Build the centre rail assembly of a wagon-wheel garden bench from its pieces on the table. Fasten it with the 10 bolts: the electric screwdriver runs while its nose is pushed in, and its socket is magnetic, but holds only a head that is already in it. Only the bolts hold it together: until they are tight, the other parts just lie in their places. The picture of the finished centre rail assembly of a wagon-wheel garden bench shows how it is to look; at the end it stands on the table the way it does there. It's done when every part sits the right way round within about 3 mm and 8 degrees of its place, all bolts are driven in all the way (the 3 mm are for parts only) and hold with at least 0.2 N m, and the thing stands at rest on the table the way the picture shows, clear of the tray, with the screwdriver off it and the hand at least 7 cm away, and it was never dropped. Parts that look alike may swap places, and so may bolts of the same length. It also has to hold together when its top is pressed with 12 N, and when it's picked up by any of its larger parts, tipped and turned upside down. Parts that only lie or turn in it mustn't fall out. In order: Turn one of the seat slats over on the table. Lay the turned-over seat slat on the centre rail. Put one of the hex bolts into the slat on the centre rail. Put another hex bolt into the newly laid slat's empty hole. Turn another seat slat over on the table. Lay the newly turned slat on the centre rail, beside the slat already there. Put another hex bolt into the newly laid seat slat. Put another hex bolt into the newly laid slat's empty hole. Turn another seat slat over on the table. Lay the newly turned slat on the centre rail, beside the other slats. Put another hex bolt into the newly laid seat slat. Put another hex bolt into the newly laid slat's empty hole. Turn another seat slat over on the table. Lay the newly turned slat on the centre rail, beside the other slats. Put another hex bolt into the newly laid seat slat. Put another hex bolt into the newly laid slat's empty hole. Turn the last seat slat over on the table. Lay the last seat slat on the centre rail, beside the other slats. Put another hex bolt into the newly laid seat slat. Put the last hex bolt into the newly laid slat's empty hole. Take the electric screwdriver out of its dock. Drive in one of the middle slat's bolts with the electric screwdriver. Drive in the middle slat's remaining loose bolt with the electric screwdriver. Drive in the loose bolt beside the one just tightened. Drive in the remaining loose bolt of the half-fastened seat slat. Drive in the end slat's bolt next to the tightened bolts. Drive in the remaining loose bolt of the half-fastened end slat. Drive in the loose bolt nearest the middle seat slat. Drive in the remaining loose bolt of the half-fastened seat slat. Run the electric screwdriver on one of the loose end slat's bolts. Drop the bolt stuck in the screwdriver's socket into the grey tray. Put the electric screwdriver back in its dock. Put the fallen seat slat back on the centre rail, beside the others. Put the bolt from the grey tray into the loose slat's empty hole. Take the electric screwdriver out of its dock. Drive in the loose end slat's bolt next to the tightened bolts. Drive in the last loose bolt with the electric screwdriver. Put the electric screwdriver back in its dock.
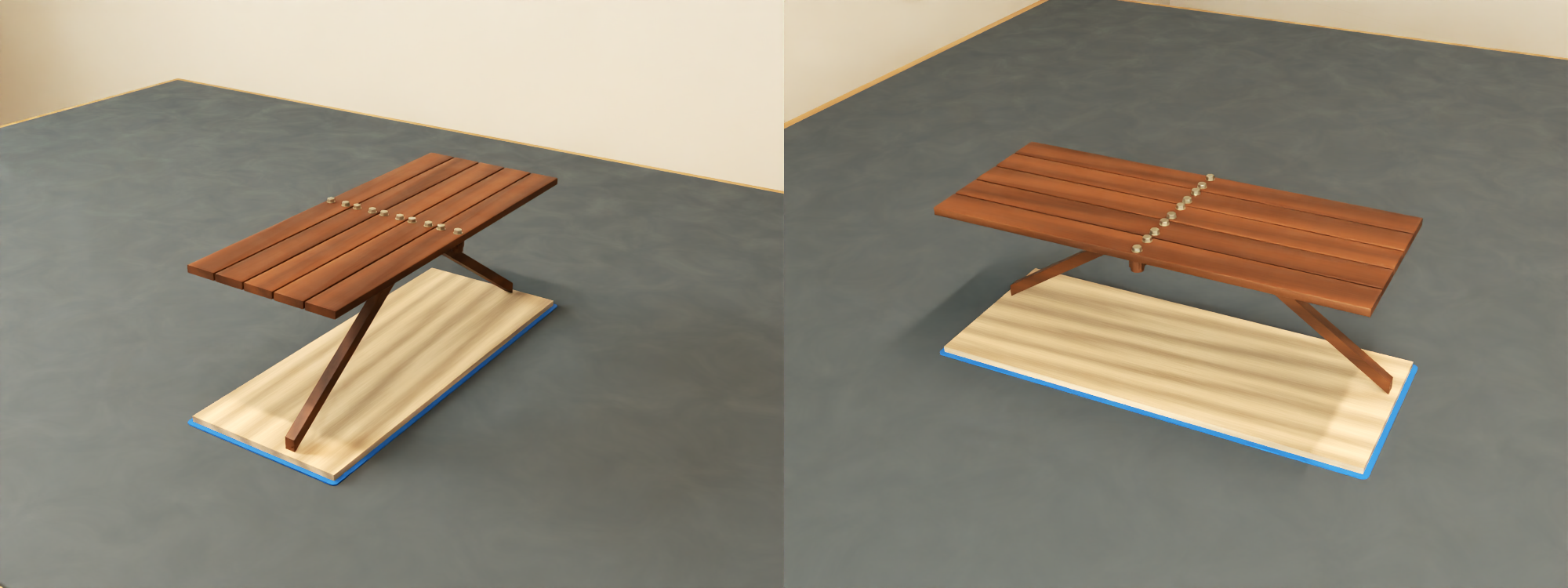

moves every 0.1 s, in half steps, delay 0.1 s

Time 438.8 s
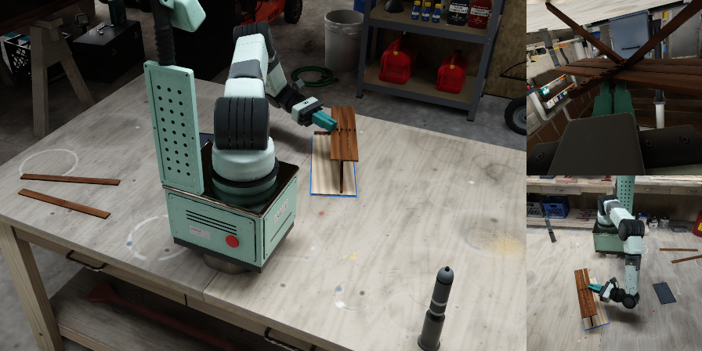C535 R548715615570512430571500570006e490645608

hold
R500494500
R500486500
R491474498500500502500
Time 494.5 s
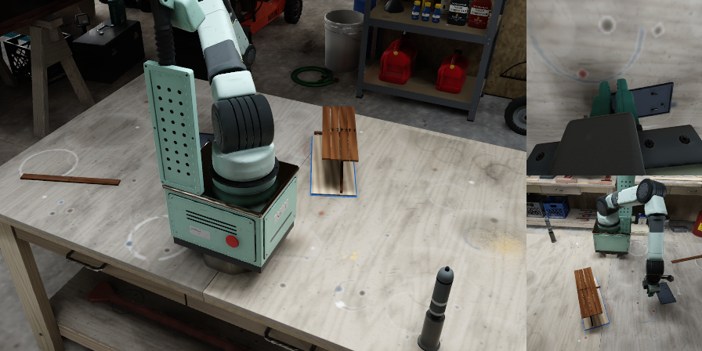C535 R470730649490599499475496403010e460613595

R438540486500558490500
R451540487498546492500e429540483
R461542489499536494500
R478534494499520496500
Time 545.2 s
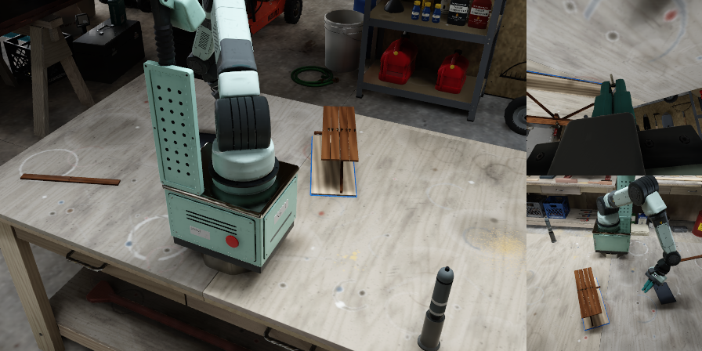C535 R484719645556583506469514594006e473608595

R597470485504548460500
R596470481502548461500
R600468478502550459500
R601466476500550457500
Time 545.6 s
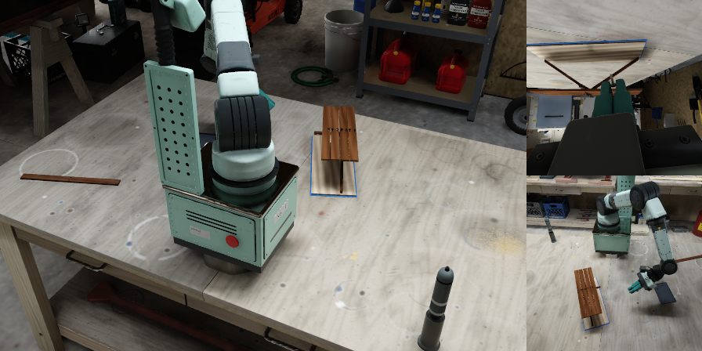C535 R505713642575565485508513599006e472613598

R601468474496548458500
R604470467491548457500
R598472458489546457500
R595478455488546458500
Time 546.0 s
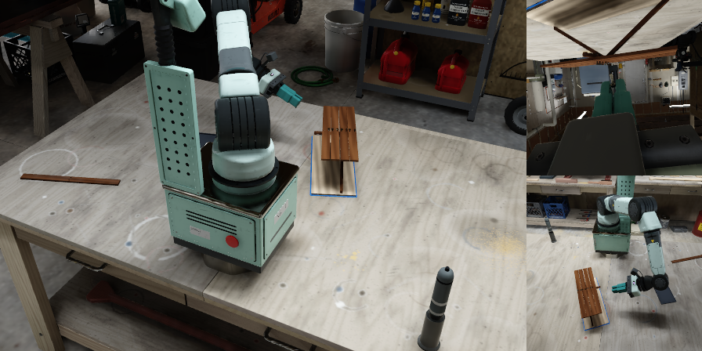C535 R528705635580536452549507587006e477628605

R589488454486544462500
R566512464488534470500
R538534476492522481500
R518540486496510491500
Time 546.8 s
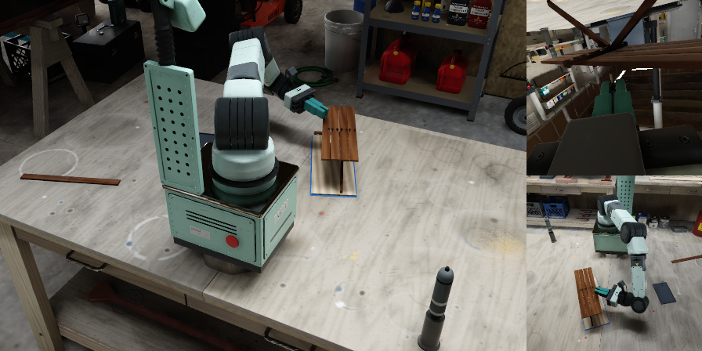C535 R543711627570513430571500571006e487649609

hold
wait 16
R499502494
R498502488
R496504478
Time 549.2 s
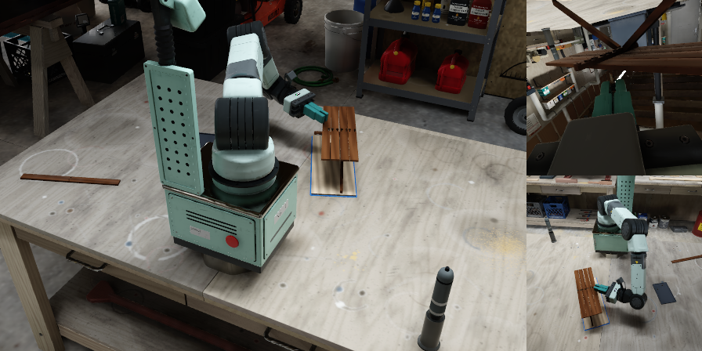C535 R542712621570513430571500571006e485644608

R498502478
R500500490
R499500496
hold
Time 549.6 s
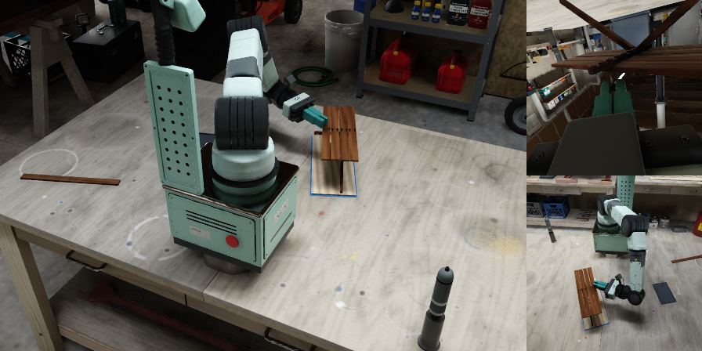C535 R541712616570514430571500571006e486641608

hold
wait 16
R502498502502502500500
hold
hold
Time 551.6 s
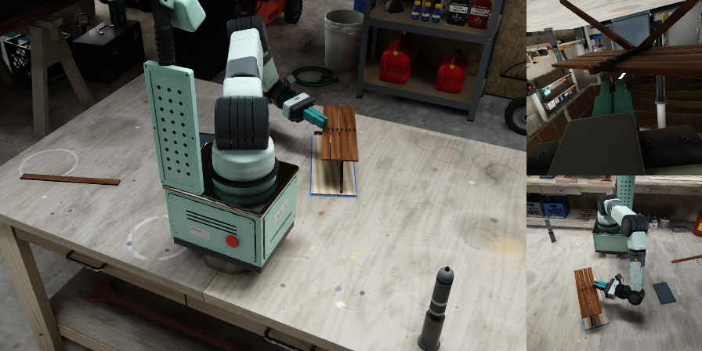C535 R541712616570514430571500570006e486641608

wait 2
R500502500
R500504500
R500506500
hold
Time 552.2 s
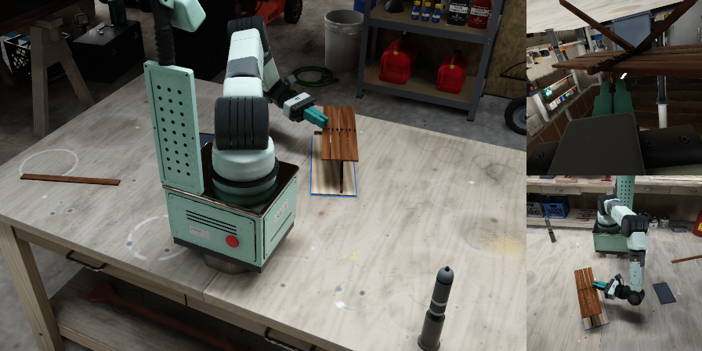C535 R542713616569514429571499570006e486641608

R502502500
hold
R500502500
hold
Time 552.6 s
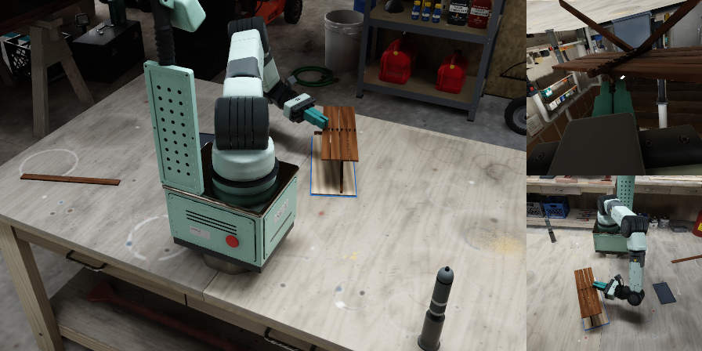C535 R542713616569514429571499570006e486642608

R498504500
R500506500
R500506500
R500506500
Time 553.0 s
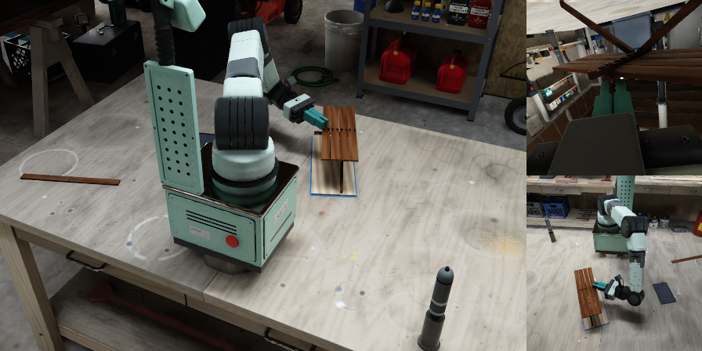C535 R542714616569514429571499570006e486642608

hold
R500504500
hold
hold
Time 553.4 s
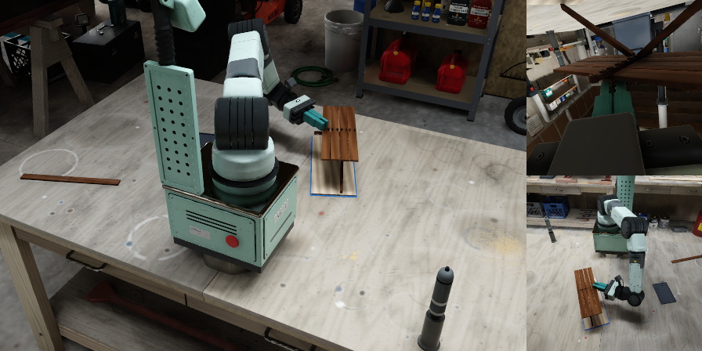C535 R542715616569514429571499570006e486643608

R500500500
R500502500
hold
R500502500
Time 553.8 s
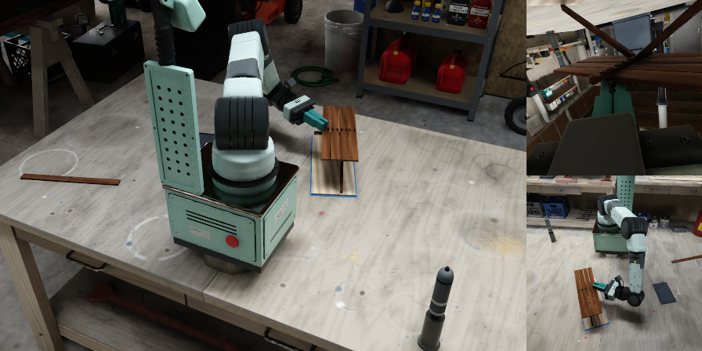C535 R542715616569514429571499570006e486644608

R500502500
hold
hold
hold
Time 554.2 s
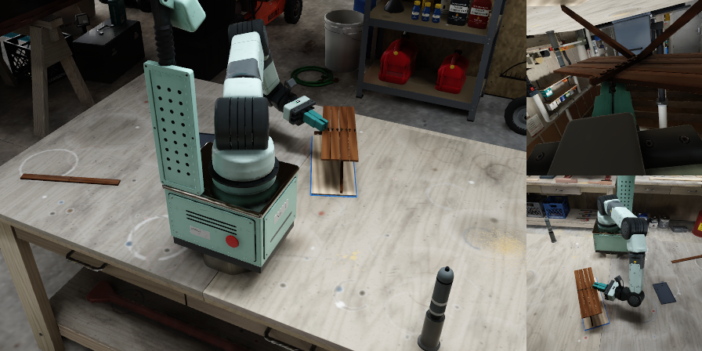C535 R542715616569514429571499570006e486644608

hold
hold
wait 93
R502498500
R502496500
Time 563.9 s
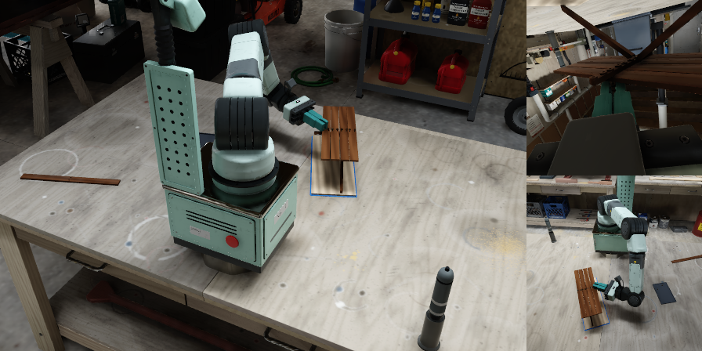C535 R542715616569514429571499570006e486644608

hold
R500498500
R500500500498500502500
R502500502
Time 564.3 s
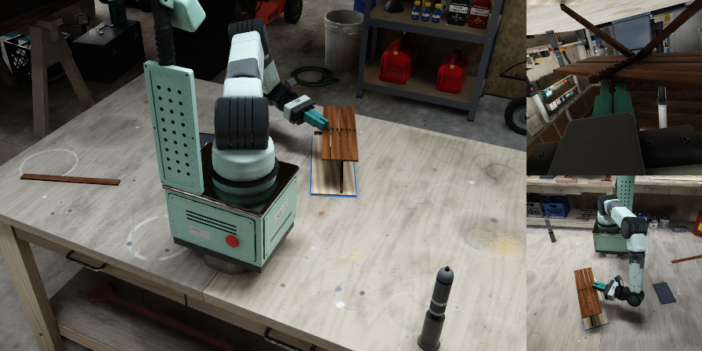C535 R542715616569514429571500570006e486643608

R502500502498500502500
hold
hold
hold
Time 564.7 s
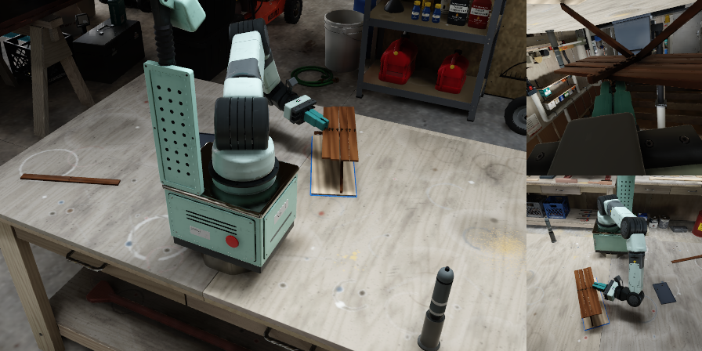C535 R542715616569514429571501570006e487643608

R498502498
hold
R498502498
R498502500
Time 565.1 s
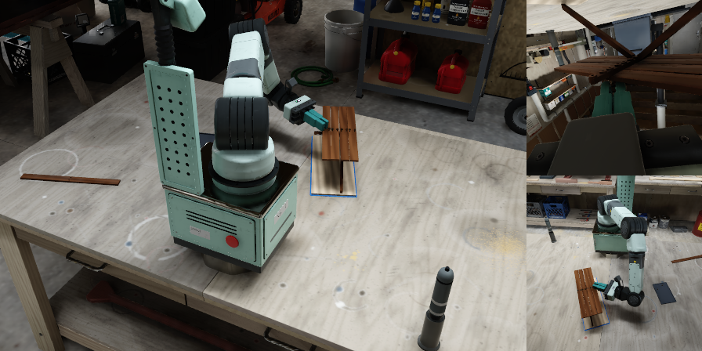C535 R542715616569514429571501570006e487643608

R498504500
hold
R502504500
R500500500
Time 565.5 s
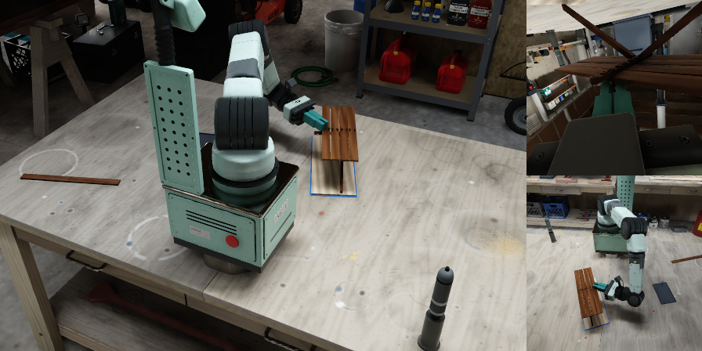C535 R542715616569514429571501570006e487644608

hold
hold
hold
hold
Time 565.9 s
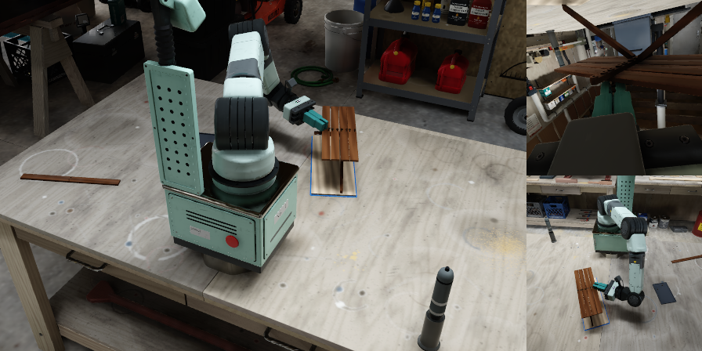C535 R542715616569514429571501570006e487643608

hold
hold
hold
hold
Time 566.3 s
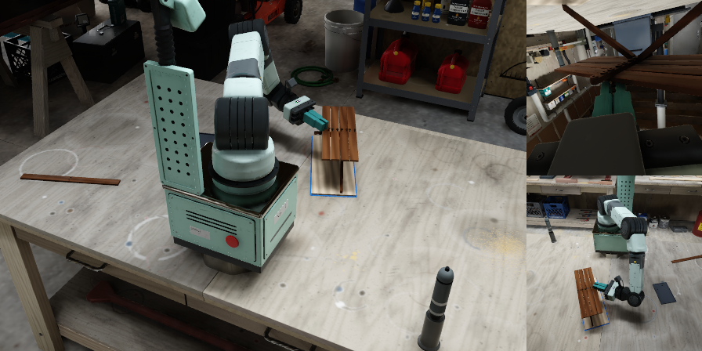C535 R542715616569514429571501570006e487643608

hold
hold
hold
hold
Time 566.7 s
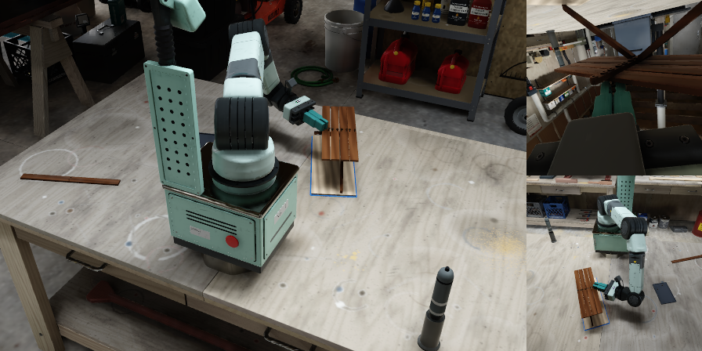C535 R542715616569514429571501570006e487643608

hold
hold
hold
hold
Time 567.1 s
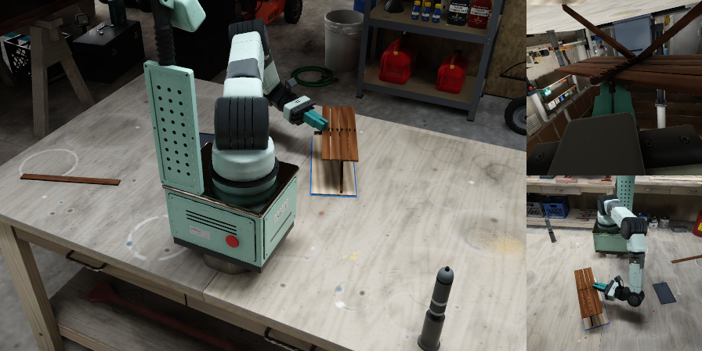C535 R542715616569514429571501570006e487643608

hold
hold
hold
hold
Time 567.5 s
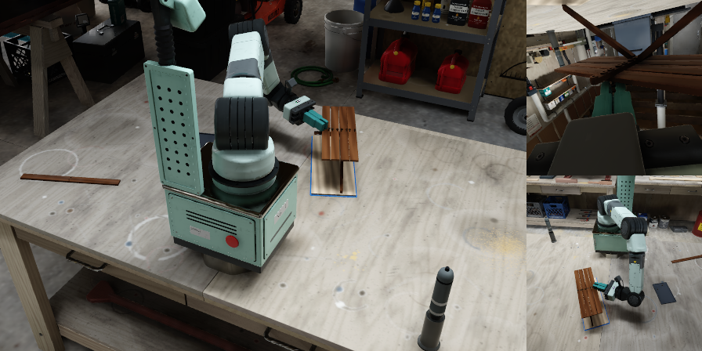C535 R542715616569514429571501570006e487643608

hold
hold
hold
hold
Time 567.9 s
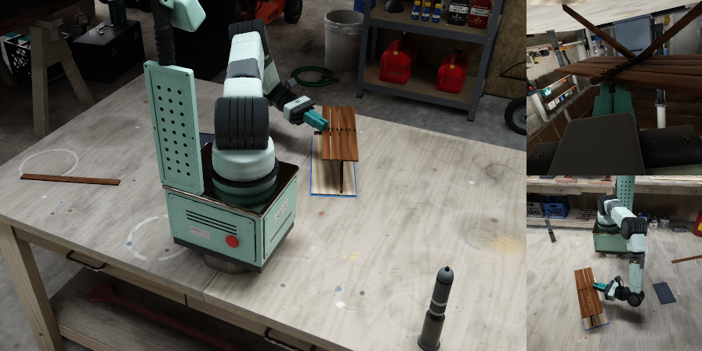C535 R542715616569514429571501570006e487643608

R502498500
hold
hold
R500500500500500498500
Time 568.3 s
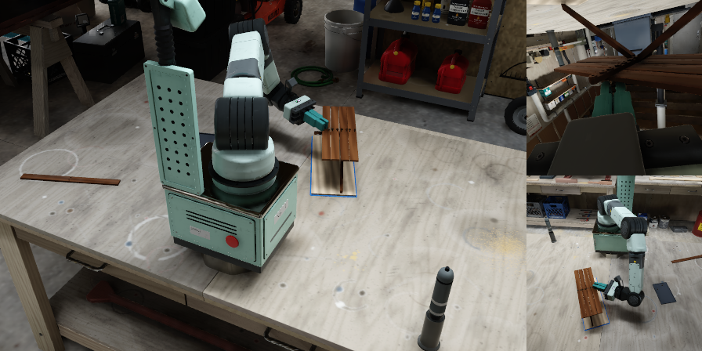C535 R542715616569514429571501570006e487643608

R500500500499498496500
R500500500499498496500
hold
hold
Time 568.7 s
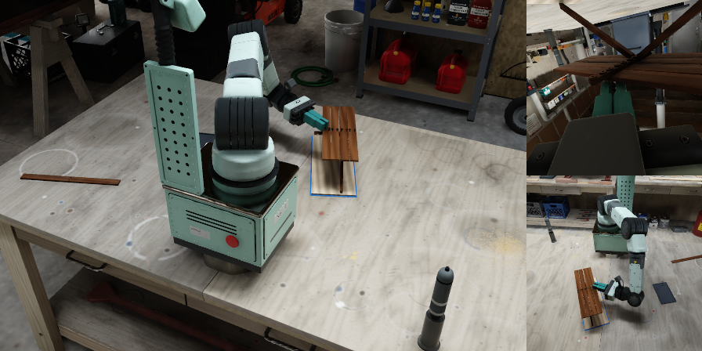C535 R542715616570513430571500571006e486644608

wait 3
R500502500
R500504500
hold
R500502500
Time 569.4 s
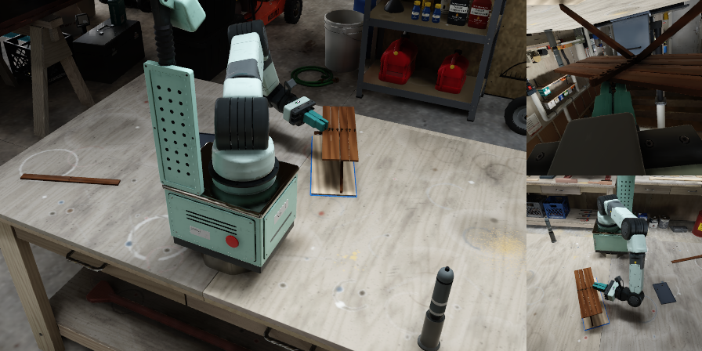C535 R542716616570513430571500571006e486644608

R500504500
hold
R500500500
hold
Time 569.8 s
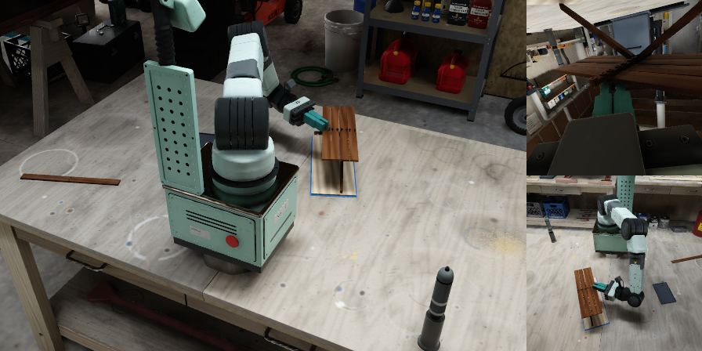C535 R542716616570512430571500571006e486644608

R500500500500500500500
hold
hold
hold
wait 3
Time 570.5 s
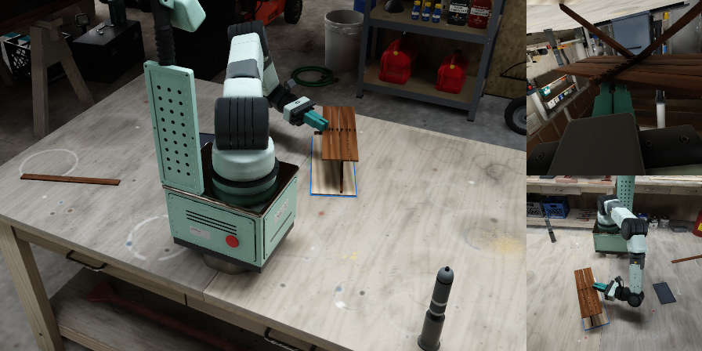C535 R542716616570512430571500571006e486644608

hold
hold
hold
hold
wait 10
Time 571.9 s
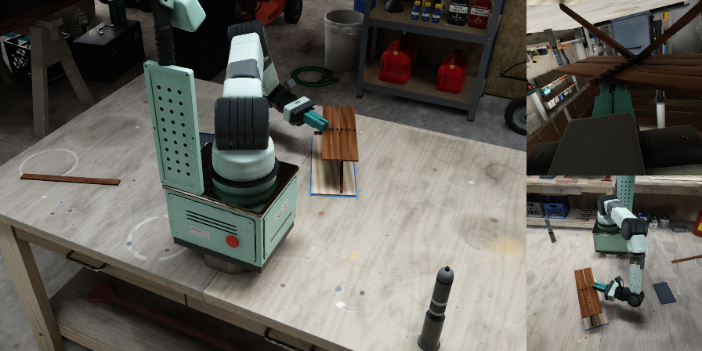C535 R542716616570512430571500571006e486644608

hold
hold
hold
hold
hold
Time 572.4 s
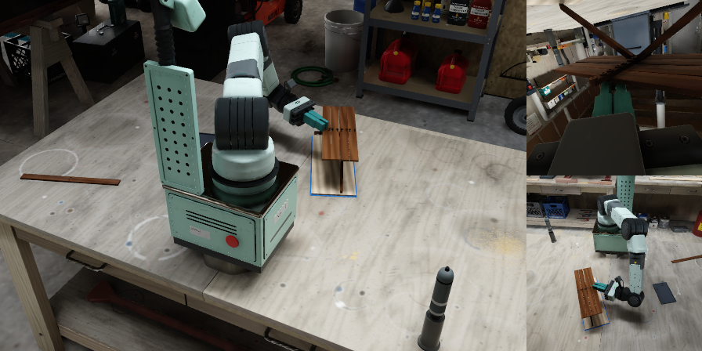C535 R542716616570512430571500571006e486644608

hold
hold
hold
hold
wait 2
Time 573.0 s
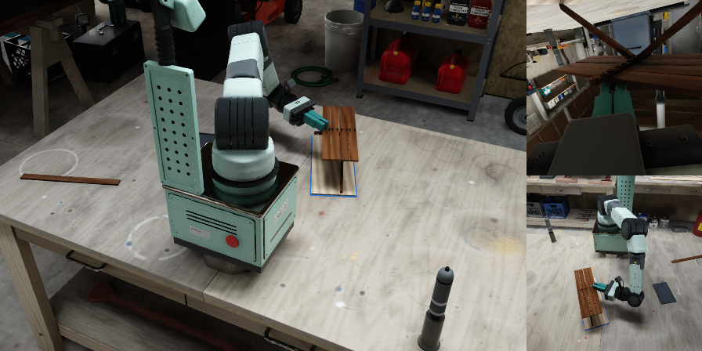C535 R542716616570512430571500571006e486644608

hold
hold
hold
hold
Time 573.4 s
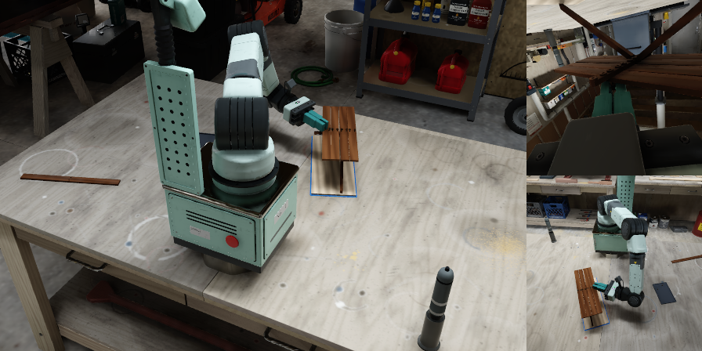C535 R542716616570512430571500571006e486644608

hold
hold
hold
hold
hold
